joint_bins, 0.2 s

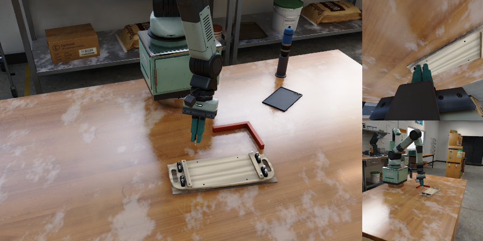R joints 15 46 20 138 53 -31 157, 369 -58 843, 27 -19 -94, 54 84 -1, 6. Camera 1178 -361 1541, -77 24 -59, 30 95 0

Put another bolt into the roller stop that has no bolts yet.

147 147 142 127 112 87 138 11
